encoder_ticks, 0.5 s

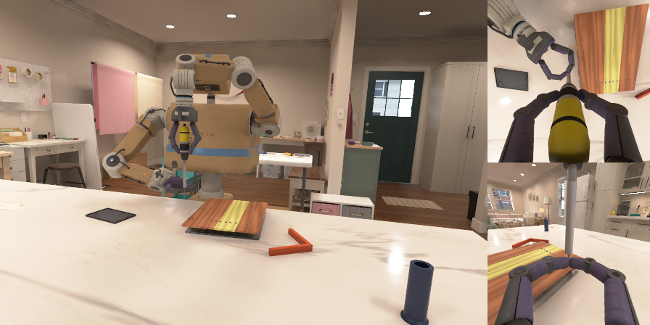R joints 48 22 -107 113 53 -26 119, 401 46 110, 71 71 -1, 71 -71 0, 0, tips 0 -7 129, 0 7 130. L joints 137 -11 -113 67 -81 51 72, 399 43 255, 0 1 -100, 0 100 1, 25, tips 0 21 146, 0 -21 146. Torso joints 398. Base. Camera 1324 480 378, -96 -23 -16, -24 97 4
2589,2302,832,3331,2654,1753,3407,0,0,-7,129,0,7,130,3602,1924,761,2806,1127,2629,2872,25,0,21,146,0,-21,146,398,0,0,2048

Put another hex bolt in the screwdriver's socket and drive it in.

2588,2302,832,3330,2654,1754,3407,15,0,-16,130,0,15,131,3604,1918,755,2797,1126,2637,2865,10,0,-2,135,0,12,129,398,0,0,2048
